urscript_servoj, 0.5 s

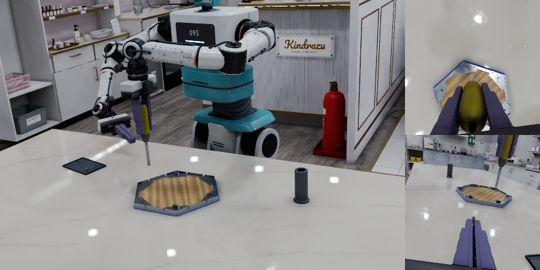R joints 46 66 -94 93 0 47 -136, 381 -153 70, 17 96 -23, 98 -17 0, 2. L joints 86 25 -79 83 85 -99 161, 518 115 206, 0 1 -100, -97 -24 0, 34. Torso joints 372. Base. Camera 1464 1359 721, -66 -68 -34, -70 71 -7
servoj([0.8086, 1.1577, -1.6421, 1.6231, -0.0062, 0.8187, -2.3739]) # right
rq_move(252) # right
servoj([1.5029, 0.4286, -1.3781, 1.4401, 1.4836, -1.7299, 2.8084]) # left
rq_move(187) # left
set_torso([0.372])
set_base([0.000, 0.000, 0.0000])

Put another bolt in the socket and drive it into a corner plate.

servoj([0.8046, 1.1356, -1.6365, 1.6326, -0.0081, 0.7859, -2.3706]) # right
rq_move(255) # right
servoj([1.5201, 0.2200, -1.3620, 1.4971, 1.5074, -1.7653, 2.6794]) # left
rq_move(207) # left
